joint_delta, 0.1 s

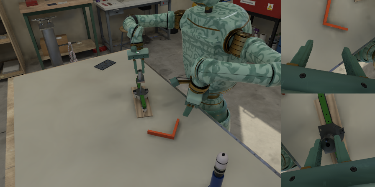R joints 100 34 -83 110 -118 95 -20, 478 -63 201, 7 28 -96, 92 -38 -4, 26. L joints 118 74 -98 103 -100 105 -47, 469 351 238, 1 -34 -94, -69 -68 24, 62. Torso joints 252. Base. Camera 910 883 779, -34 -75 -57, -89 44 -5

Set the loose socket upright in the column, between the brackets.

R496499480499486492466474 L528507483437424579450500 B500500500
